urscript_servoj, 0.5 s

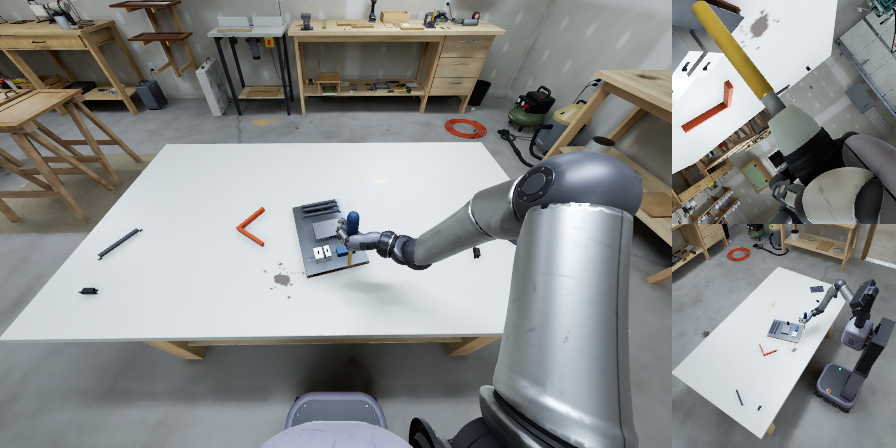R joints 126 18 7 113 -74 61 -88, 530 -29 958, 92 39 -8, -40 90 -18, 0, tips 14 54 98, 18 60 105, 4 32 102, -10 45 101. Torso joints 765. Base. Head 0 50. Camera 128 0 1435, 65 0 -76, 0 -100 0
servoj([2.2003, 0.3090, 0.1202, 1.9704, -1.2981, 1.0582, -1.5330])
rq_move(255)
set_thumb([0.014, 0.054, 0.098])
set_index([0.018, 0.060, 0.105])
set_middle([0.004, 0.032, 0.102])
set_ring([-0.010, 0.045, 0.101])
set_torso([0.765])
set_base([0.000, 0.000, 0.0000])
set_head([-0.0010, 0.8656])

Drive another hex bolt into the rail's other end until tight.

servoj([2.2048, 0.3076, 0.1189, 1.9725, -1.2990, 1.0544, -1.5275])
set_thumb([0.016, 0.070, 0.088])
set_index([0.017, 0.052, 0.103])
set_middle([0.005, 0.028, 0.099])
set_ring([-0.010, 0.046, 0.102])
set_base([0.050, -0.142, 0.0000])
